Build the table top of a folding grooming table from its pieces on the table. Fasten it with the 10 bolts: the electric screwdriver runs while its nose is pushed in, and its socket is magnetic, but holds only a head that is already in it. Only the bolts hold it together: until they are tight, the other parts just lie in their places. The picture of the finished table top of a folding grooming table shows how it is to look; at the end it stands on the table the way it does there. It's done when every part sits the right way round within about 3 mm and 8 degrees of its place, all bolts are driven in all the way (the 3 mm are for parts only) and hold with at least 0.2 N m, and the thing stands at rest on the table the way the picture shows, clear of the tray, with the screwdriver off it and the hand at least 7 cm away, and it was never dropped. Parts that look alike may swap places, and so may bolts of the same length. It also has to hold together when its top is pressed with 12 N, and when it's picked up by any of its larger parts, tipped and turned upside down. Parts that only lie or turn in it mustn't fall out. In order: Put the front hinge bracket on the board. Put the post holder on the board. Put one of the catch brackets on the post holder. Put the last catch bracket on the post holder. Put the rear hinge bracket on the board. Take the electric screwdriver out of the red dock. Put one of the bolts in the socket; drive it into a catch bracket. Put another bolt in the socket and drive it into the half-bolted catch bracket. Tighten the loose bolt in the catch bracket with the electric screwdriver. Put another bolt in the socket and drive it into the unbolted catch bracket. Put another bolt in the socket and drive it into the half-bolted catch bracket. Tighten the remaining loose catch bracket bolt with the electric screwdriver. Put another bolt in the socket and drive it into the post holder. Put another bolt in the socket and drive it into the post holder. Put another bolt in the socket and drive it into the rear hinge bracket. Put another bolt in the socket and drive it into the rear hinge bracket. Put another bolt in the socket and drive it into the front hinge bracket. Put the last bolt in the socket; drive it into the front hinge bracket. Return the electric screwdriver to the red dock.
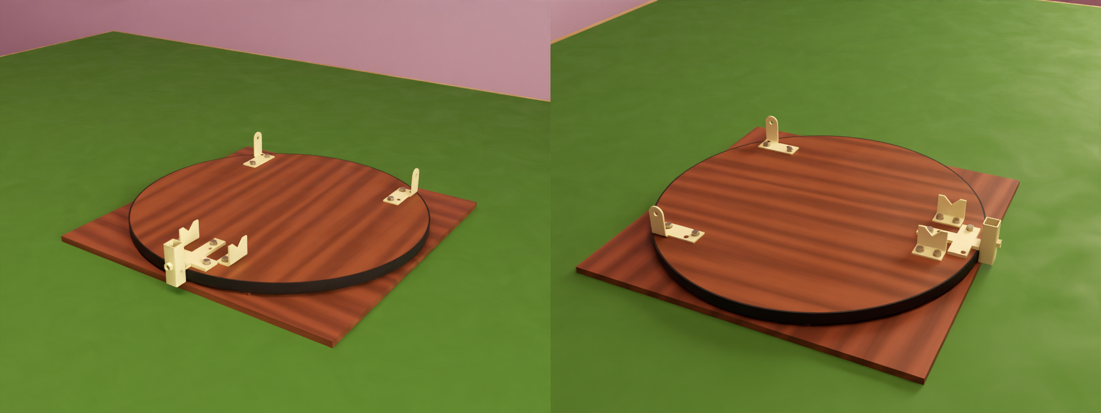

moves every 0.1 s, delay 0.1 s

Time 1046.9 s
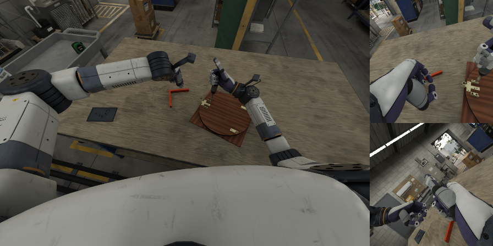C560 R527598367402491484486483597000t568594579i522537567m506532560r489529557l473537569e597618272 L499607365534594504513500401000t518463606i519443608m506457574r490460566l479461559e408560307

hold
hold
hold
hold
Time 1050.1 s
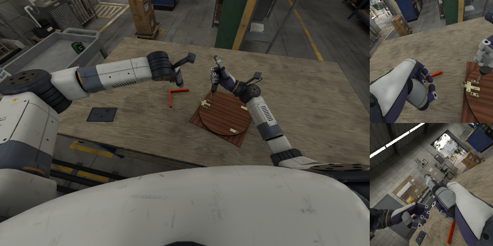C560 R526595367402490484486483598000t568594579i522537567m506532560r488529557l473536568e598617272 L499607365534594504513499401000t518463606i519443608m506457574r490460566l479461559e408560307

R494498504
R493500505
R493501504
R496501503
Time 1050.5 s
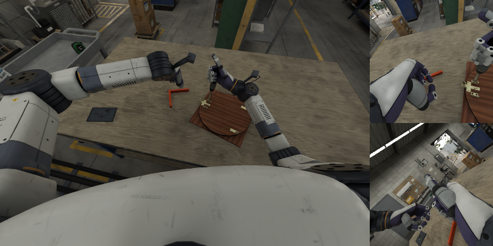C560 R524594368402490484486484598000t568594579i522537567m506532560r488529557l473536568e597617274 L499607365534594504513499401000t518463606i519443608m506457574r490460566l479461559e408560307

hold
hold
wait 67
R501499499
R501500500
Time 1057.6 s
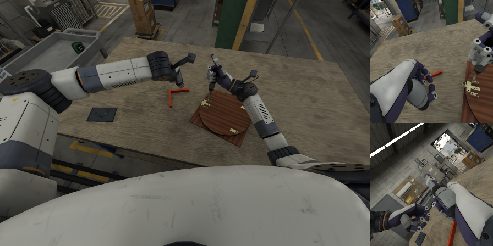C560 R523595369402490484486484598000t568594579i522537567m506532560r488529557l473536568e596617275 L499607365534594504513499401000t518463606i519443608m506457574r490460566l479461559e408560307

R501502500
R500502500
R499502499
hold
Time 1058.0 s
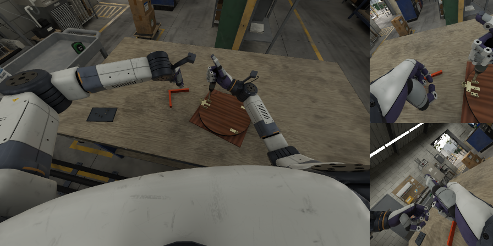C560 R524595369402490485486484598000t568594579i522537567m506532560r488529557l473536568e595618274 L499607365534594504513499401000t518463606i519443608m506457574r490460566l479461559e408560307

R500502500
hold
R500500500
hold
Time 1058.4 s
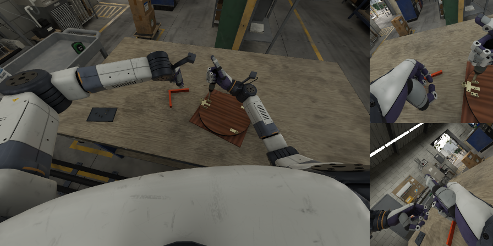C560 R523596369402490484486483598000t568594579i522537567m506532560r488529557l473536568e595618274 L499607365534594504513499401000t518463606i519443608m506457574r490460566l479461559e408560307

hold
hold
hold
hold
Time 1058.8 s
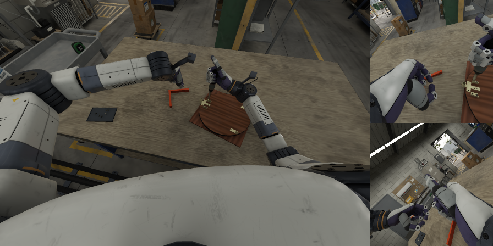C560 R523596369402490484486484598000t568594579i522537567m506532560r488529557l473536568e595618274 L499607365534594504513499401000t518463606i519443608m506457574r490460566l479461559e408560307

hold
hold
hold
hold
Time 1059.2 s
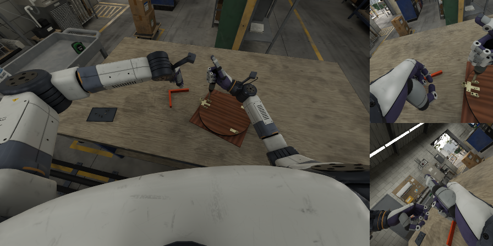C560 R523596369402490484486484598000t568594579i522537567m506532560r488529557l473536568e595618274 L499607365534594504513499401000t518463606i519443608m506457574r490460566l479461559e408560307

hold
hold
hold
R500501500
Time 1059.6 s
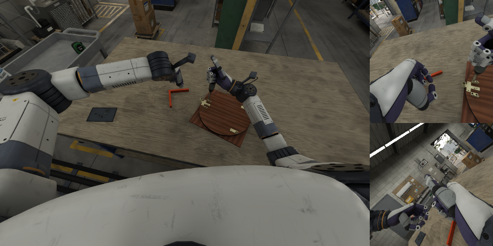C560 R523596369402490484486484598000t568594579i522537567m506532560r488529557l473536568e595618274 L499607365534594504513499401000t518463606i519443608m506457574r490460566l479461559e408560307

R500502500
R500503500
R500505500
R500506500
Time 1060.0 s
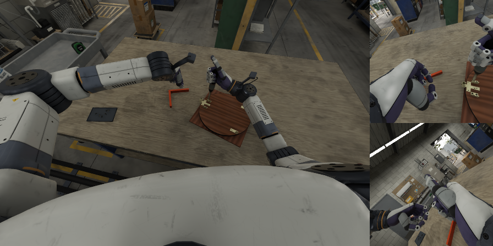C560 R523596369402490484486483598000t568594579i522537567m506532560r488529557l473536568e595618275 L499607365534594504513500401000t518463606i519443608m506457574r490460566l479461559e408560307

R501506501
hold
R501505501
R500505500
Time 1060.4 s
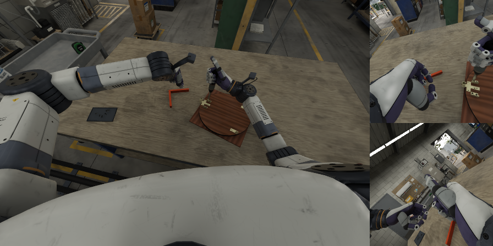C560 R523597369402490484486483598000t568594579i522537567m506532560r489529557l473536568e595618275 L499607365534594504513500401000t518463606i519443608m506457574r490460566l479461559e408560307

hold
hold
R501505501
hold
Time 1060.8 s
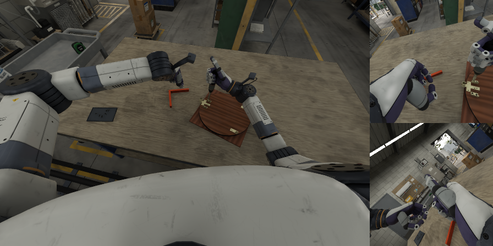C560 R523597369402491484486483598000t568594579i522537567m506532560r489529557l473536568e595618275 L499607365534594504513500401000t518463606i519443608m506457574r490460566l479461559e408560307

hold
hold
hold
R501505501
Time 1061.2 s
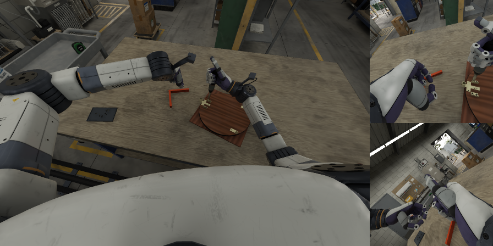C560 R523597369402491484486483598000t568594579i522537567m506532560r489529557l473536568e595618275 L499607365534594504513500401000t518463606i519443608m506457574r490460566l479461559e408560307

hold
hold
hold
hold
